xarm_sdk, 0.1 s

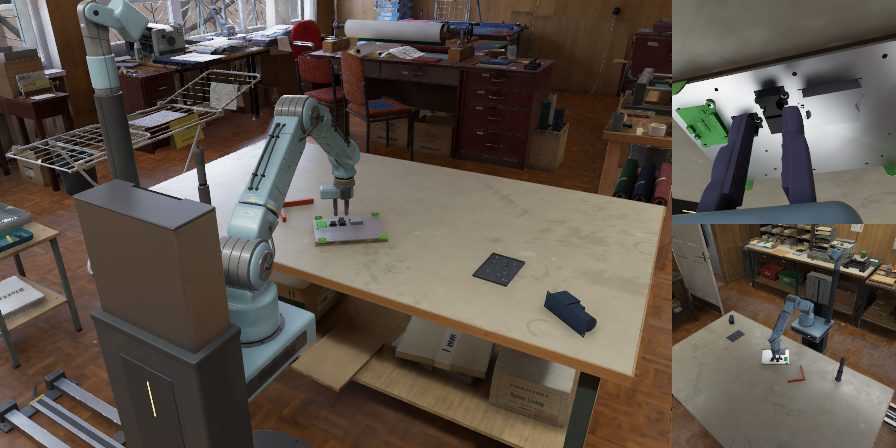R 642 93 812, -1 0 -100, 62 -79 0, 23. Base. Camera -694 -743 1543, 75 49 -44, 54 -84 -2
arm.set_servo_cartesian([641.6, 93.0, 811.9, -179.7, 0.5, 38.1])
arm.set_gripper_position(268)
base.move(0.0, 0.0, 0.0)

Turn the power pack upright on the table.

arm.set_servo_cartesian([641.3, 93.0, 823.7, -179.7, 0.6, 38.1])
